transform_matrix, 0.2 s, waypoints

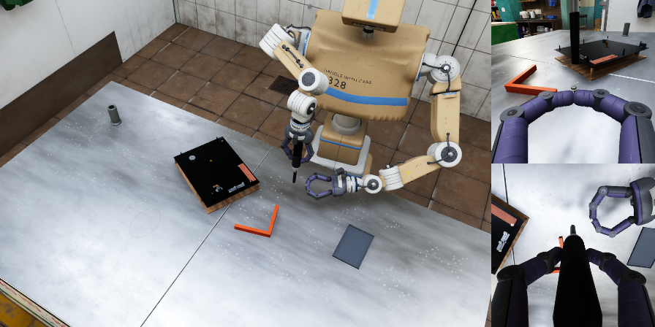R 460 -117 232, 1 2 -100, 9 100 2, 22, tips 0 -18 145, 0 20 146. L 453 -74 84, 30 -95 -12, -95 -30 1, 0, tips 0 7 130, 0 -5 130. Base. Camera 1400 45 1270, -62 -23 -75, -34 94 0
right matrix: -0.996 0.088 0.006 0.460 0.088 0.996 0.023 -0.117 -0.004 0.023 -1.000 0.232; gripper: 0.022; thumb: 0.000 -0.018 0.145; index: 0.000 0.020 0.146
left matrix: 0.042 -0.954 0.298 0.453 -0.114 -0.301 -0.947 -0.074 0.993 0.006 -0.121 0.084; gripper: 0.000; thumb: 0.000 0.007 0.130; index: 0.000 -0.005 0.130
base: 0.000 0.000 0.000

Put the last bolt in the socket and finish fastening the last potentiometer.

right matrix: -0.996 0.087 0.007 0.458 0.087 0.996 0.024 -0.108 -0.004 0.025 -1.000 0.230; gripper: 0.007; thumb: 0.000 0.010 0.131; index: 0.000 -0.020 0.123
left matrix: 0.017 -0.943 0.334 0.451 -0.046 -0.334 -0.941 -0.096 0.999 0.001 -0.049 0.080; gripper: 0.001; thumb: 0.000 0.004 0.128; index: 0.000 0.003 0.123
